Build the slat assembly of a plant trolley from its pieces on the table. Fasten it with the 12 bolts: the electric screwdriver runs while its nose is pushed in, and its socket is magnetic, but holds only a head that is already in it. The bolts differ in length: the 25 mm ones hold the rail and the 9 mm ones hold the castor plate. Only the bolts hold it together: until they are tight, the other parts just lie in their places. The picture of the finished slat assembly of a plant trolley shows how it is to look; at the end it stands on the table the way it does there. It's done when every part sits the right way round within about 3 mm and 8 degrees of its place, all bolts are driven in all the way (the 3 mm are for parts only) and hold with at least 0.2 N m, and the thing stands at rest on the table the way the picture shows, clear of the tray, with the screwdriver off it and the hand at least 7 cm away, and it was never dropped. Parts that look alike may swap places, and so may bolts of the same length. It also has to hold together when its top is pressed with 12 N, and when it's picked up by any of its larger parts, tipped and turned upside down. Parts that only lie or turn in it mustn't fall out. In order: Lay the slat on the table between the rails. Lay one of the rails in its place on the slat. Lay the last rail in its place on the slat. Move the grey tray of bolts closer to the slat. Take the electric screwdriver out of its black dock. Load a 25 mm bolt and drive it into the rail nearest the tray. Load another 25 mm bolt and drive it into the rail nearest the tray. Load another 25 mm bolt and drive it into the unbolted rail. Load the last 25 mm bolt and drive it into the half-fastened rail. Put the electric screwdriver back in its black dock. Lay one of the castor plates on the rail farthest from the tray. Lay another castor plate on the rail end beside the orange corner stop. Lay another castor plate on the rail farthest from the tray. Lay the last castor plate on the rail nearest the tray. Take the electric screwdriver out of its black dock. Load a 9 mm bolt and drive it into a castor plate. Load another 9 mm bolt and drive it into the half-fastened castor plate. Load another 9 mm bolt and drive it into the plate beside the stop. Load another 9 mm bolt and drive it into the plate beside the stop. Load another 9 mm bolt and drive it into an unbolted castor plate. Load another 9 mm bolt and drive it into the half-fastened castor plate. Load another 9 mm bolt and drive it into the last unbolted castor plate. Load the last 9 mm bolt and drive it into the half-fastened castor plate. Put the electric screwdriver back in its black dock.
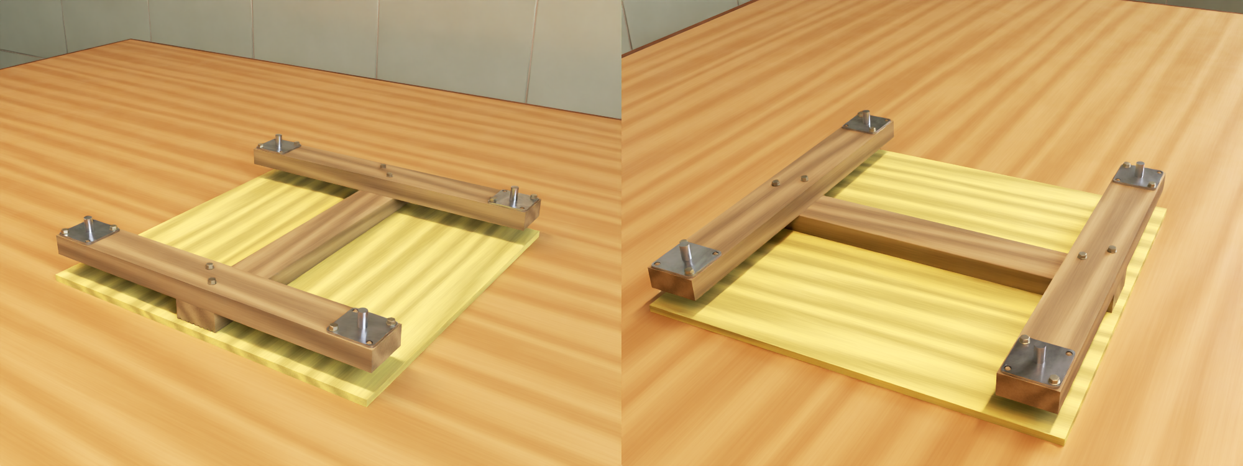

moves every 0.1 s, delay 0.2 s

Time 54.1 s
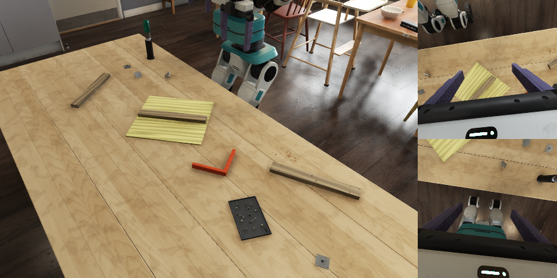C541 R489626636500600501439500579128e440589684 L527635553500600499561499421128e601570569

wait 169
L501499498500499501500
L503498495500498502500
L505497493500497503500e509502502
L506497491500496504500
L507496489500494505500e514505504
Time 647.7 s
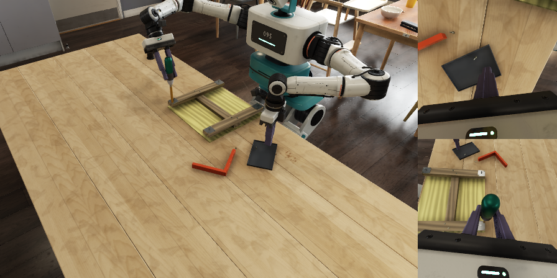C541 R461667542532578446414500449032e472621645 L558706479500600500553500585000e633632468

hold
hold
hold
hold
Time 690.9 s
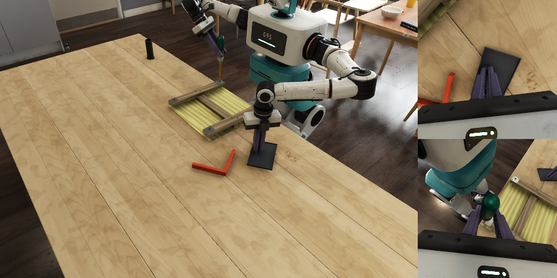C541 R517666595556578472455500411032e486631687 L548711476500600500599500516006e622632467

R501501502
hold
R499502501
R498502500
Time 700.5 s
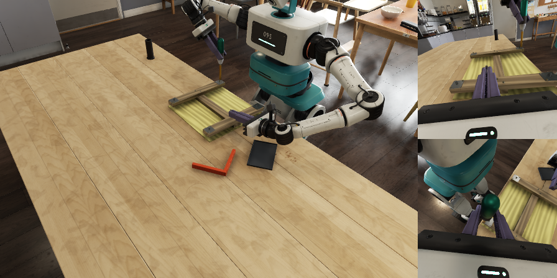C541 R517670596556577471455500411032e487633688 L523690511435518574575500566002e637653469

hold
hold
hold
hold
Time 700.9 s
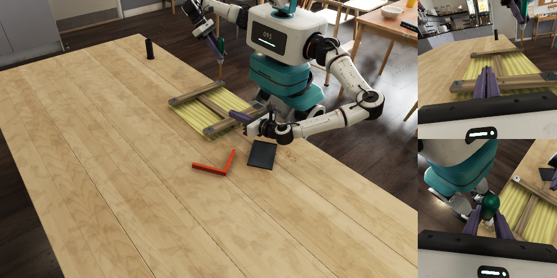C541 R517670596556577471455500411032e487633688 L523690511435518574575500566002e637653469

hold
hold
hold
hold
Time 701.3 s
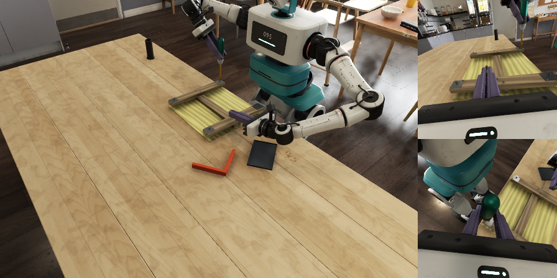C541 R517670596556577471455499411032e487633688 L523690511435518574575500566002e637653469

hold
hold
hold
hold
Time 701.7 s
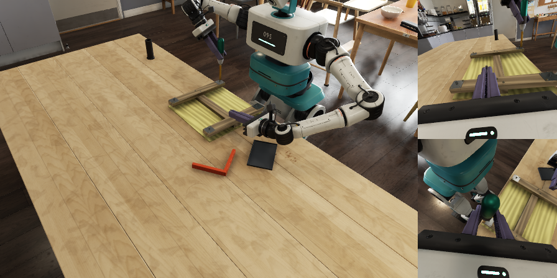C541 R517670596556577471455499411032e487633688 L523690511435518574575500566002e637653469

hold
hold
hold
R500505501
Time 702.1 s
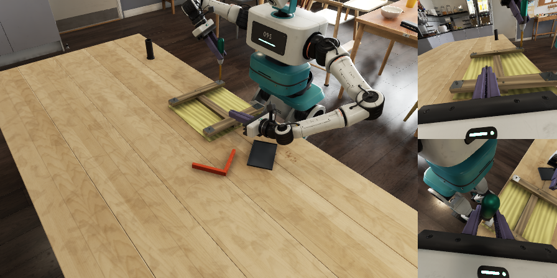C541 R517670596556577471455499411032e487633688 L523690511435518574575500566002e637653469

hold
R500504501
R500502501501498501500
R500500501501497501500
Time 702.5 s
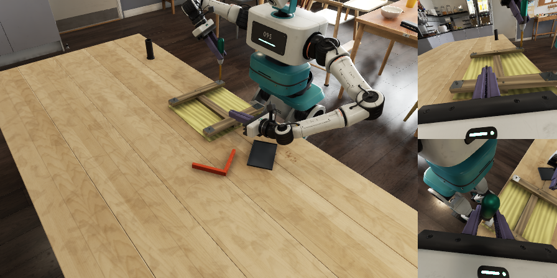C541 R517670596556577471455499411032e487633688 L523690511435518574575500566002e637653469

R501499501501497501500
R501499501
R500498500501499500500
R500496500
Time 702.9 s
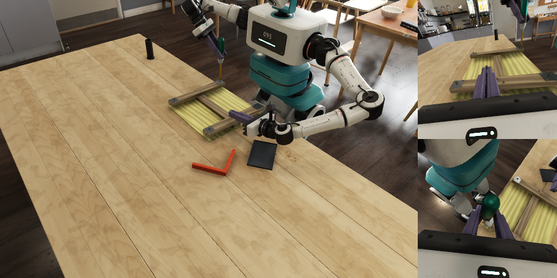C541 R518669596557578473458499409032e486632687 L523690511435518574575500566002e637653469

R500494500
R500495501
R499498500
hold
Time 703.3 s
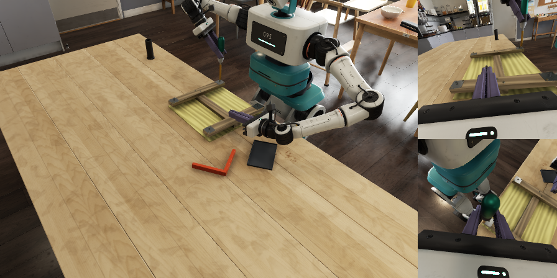C541 R518668596557578474458500409032e485631686 L523690511435518574575500566002e637653469

hold
hold
hold
R500499500
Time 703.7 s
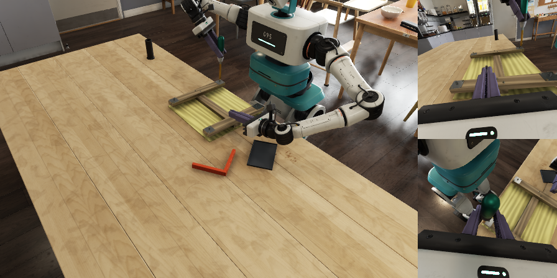C541 R517667596557578474458500409032e485631686 L523690511435518574575500566002e637652469

hold
hold
hold
hold
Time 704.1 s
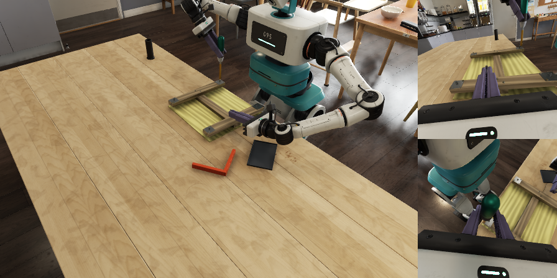C541 R517667596557578474458500409032e485631686 L523690511435518574575500566002e637653469

hold
hold
hold
hold
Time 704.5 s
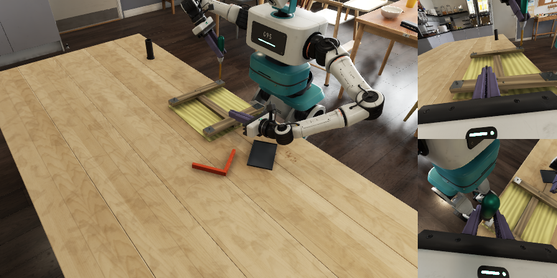C541 R517667596557578474458500409032e485631686 L523690511435518574575500566002e637653469

hold
hold
hold
hold
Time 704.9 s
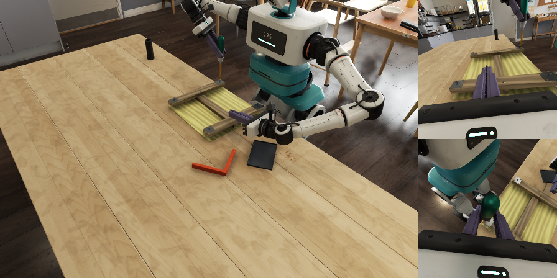C541 R517667596557578474458500409032e485631686 L523690511435518574575500566002e637653469

hold
hold
hold
hold
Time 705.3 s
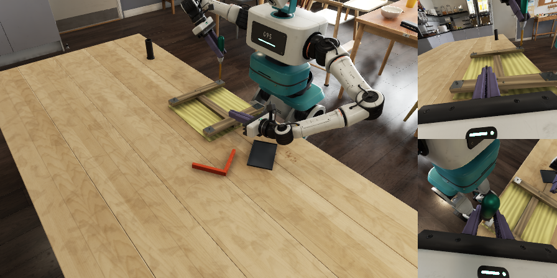C541 R517667596557578474458500409032e485631686 L523690511435518574575500566002e637653469

hold
hold
hold
hold
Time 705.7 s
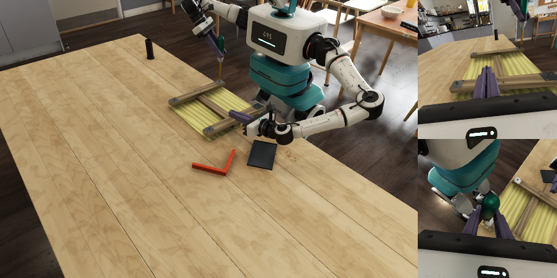C541 R517667596557578474458500409032e485631686 L523690511435518574575500566002e637653469

hold
hold
hold
hold
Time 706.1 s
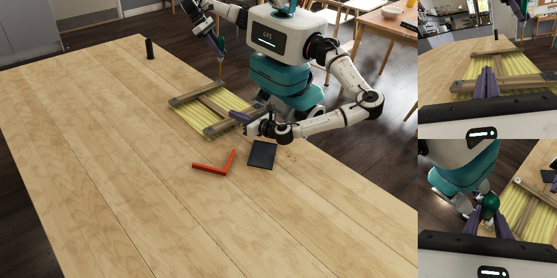C541 R517667596557578474458500409032e485631686 L523690511435518574575500566002e637653469

hold
hold
hold
hold
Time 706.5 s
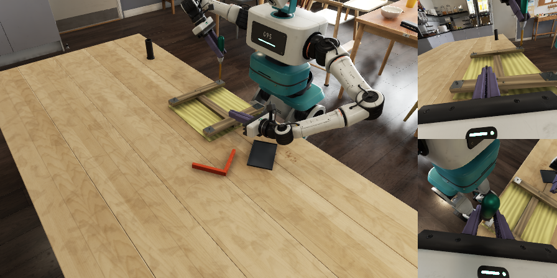C541 R517667596557578474458500409032e485631686 L523690511435518574575500566002e637653469

R501497499
R501494496
R501491489500501500500e496491492
R501489481500503500500 Le498498499
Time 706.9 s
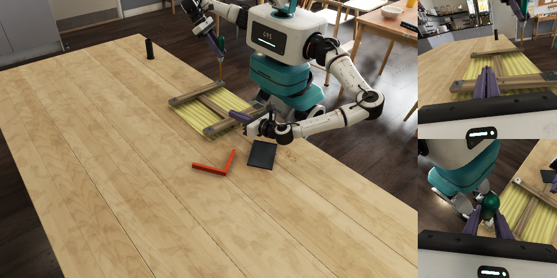C541 R518666595557578474458500409032e485631685 L523690511435518574575500566002e637653469

R502487471500504501500
R503486462500505501500
R505487455500506500500
R507487452499507500500
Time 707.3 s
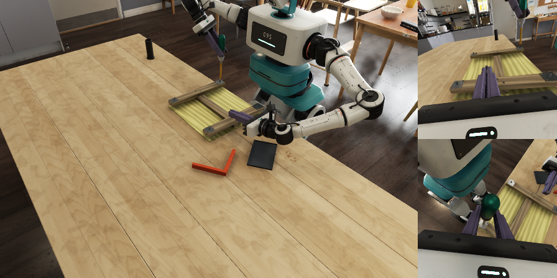C541 R518662585555579472454500411032e480623675 L523690511435518574575500566002e637652469

R507488450499507500500
R507489449499507500500
R506489449499507500500
R505487450499507500500
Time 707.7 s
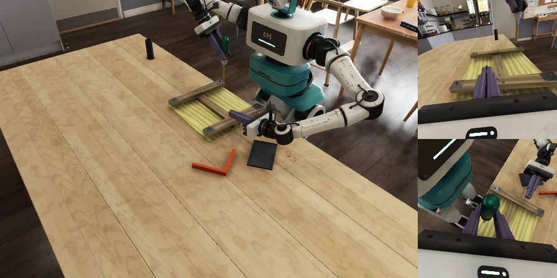C541 R521656563552579467446501416032e475615656 L523690511435519574575500566002e637652469

R503487450499507500500
R502489449499507500500
R503489450499507500500
R505488450499507500500
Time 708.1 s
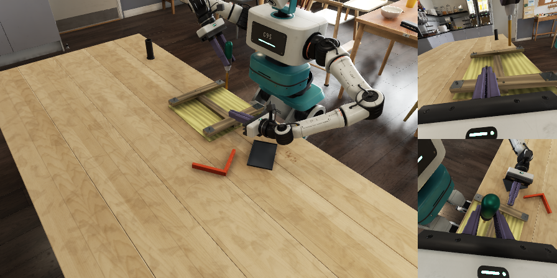C541 R523652544549579463439501421032e476610642 L523690511435519574575500566002e637652469

R505489452498506500500
R505494454498506500500
R503500462499506500500
R501505471499504500500
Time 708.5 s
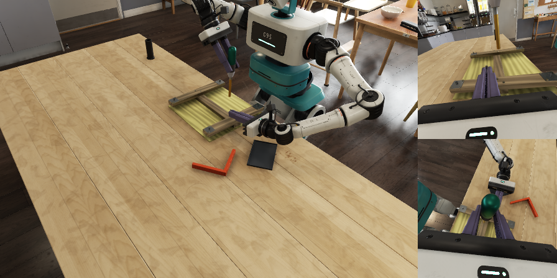C541 R525648522545579458432500427032e480605623 L523690511435519574575500566002e637652469

R499506482499503499500
R498506492
R499503498
hold
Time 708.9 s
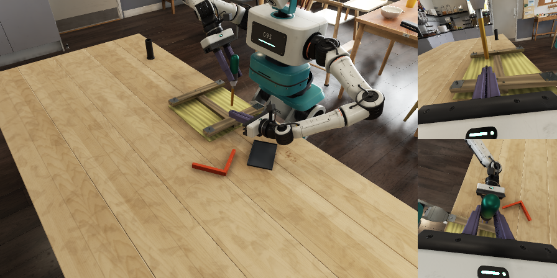C541 R526650508543578455427501432032e483606612 L523690511435518574575500566002e637652469

hold
hold
hold
hold
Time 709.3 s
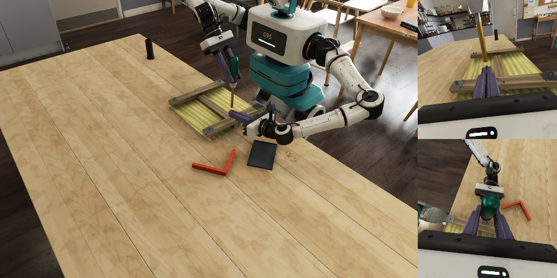C541 R526651508543578454427500432032e483606612 L523690511435518574575500566002e637652469

hold
hold
hold
R500501500
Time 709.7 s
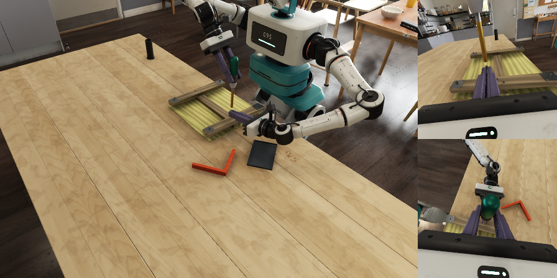C541 R526651508543578454427500432032e483606612 L523690511435518574575500566002e637652469

R499506501
R498508501
R499504500
R500500500
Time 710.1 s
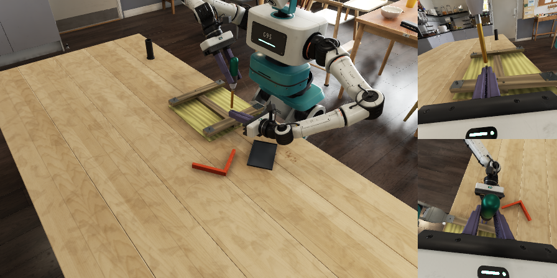C541 R526653508543578455427500432032e483607612 L523690511435518574575500566002e637652469

hold
hold
hold
R499500501
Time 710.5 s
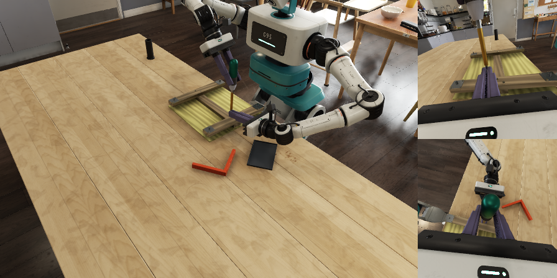C541 R526653508543578454427500432032e483607612 L523690511435518574575500566002e637652469

R499502501
R499503502
R499503502
R499504501
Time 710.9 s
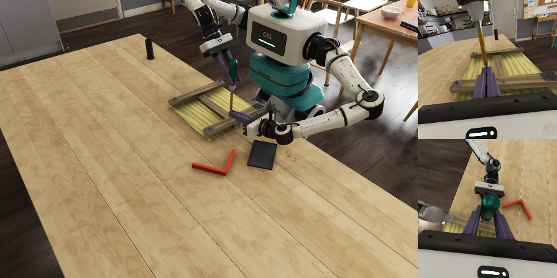C541 R525654508543578454427500432032e482607613 L523690511435518574575500566002e637652469

R500505501
R500506501
R499506501 L500497500501500501500
R499506501 L500496500503500502500
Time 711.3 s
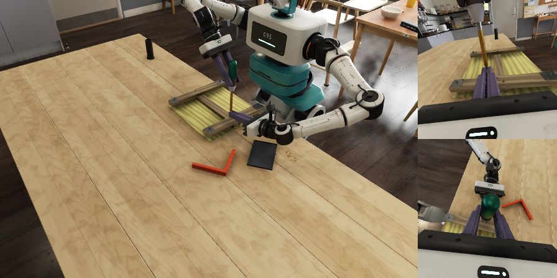C541 R525655508543577454427500432032e482608613 L523691511435519574575500566002e637652469

R500506501 L500496500504500504500
R500506501 L499496501506501506500
R500506501 L499497501507501506500
L499497501506500506500
